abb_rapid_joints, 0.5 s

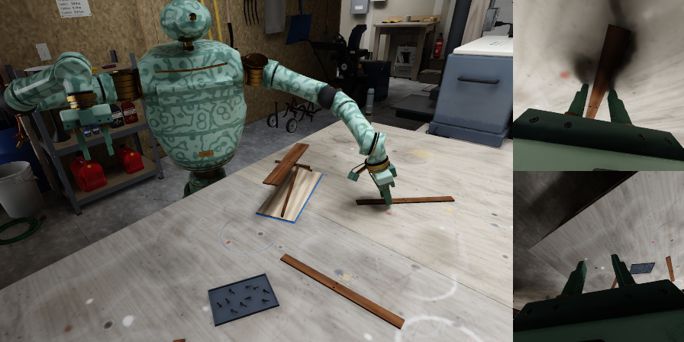R joints 107 68 -75 122 133 -119 85, 459 -298 283, 25 3 -97, -18 98 -1, 46. L joints 74 51 -74 60 85 -90 -68, 587 525 20, 9 32 -94, -95 30 1, 36. Torso joints 257. Base. Camera 1272 -79 601, -85 21 -48, 28 96 -6
T_ROB_R: MoveAbsJ [107.4,67.5,-75.2,122.0,132.9,-118.8,84.6], vmax, fine, tool0;
T_ROB_R: g_MoveTo 46.0;
T_ROB_L: MoveAbsJ [74.4,51.4,-74.0,60.4,84.5,-89.6,-68.2], vmax, fine, tool0;
T_ROB_L: g_MoveTo 35.7;
Set_torso [257.3];
Set_base [0.0,0.0,0.0];

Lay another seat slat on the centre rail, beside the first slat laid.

T_ROB_L: MoveAbsJ [73.9,51.3,-74.1,60.3,84.0,-88.8,-68.3], vmax, fine, tool0;
T_ROB_L: g_MoveTo 45.7;
Set_base [0.1,0.1,0.0];
